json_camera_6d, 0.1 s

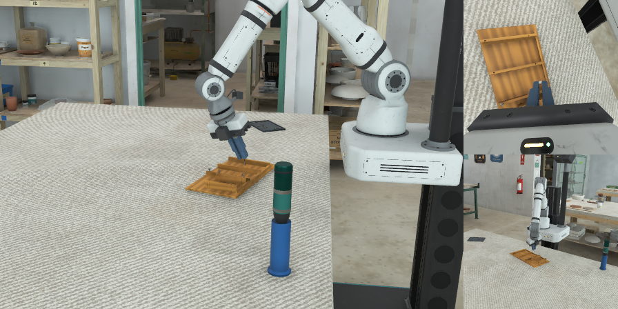R 29 -1 1666, 39 81 43, 81 -8 -59, 6. Base. Camera 1335, 1 -95 -30
{"arm": {"position": [0.029, -0.001, 1.666], "rotation": [0.443, -0.579, 0.685, 0.806, -0.077, -0.587], "gripper": 0.006}, "base": [0.000, 0.000, 0.000]}

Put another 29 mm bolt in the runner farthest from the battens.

{"arm": {"position": [0.016, 0.014, 1.619], "rotation": [0.400, -0.636, 0.661, 0.857, 0.003, -0.516], "gripper": 0.000}, "base": [0.000, 0.000, 0.000]}
